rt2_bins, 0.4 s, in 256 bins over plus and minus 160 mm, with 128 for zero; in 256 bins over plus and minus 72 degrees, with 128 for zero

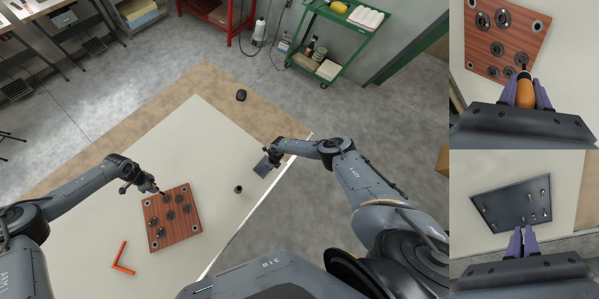R 358 -388 44, -17 -8 -98, 43 -90 -1, 9. L 426 321 187, -22 -5 -97, 95 20 -23, 31. Base. Camera 213 -17 1024, 35 -11 -93, -30 -95 0

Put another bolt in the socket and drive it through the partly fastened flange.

0 128 126 126 127 129 128 229 130 137 119 128 129 128 254 128 128 128
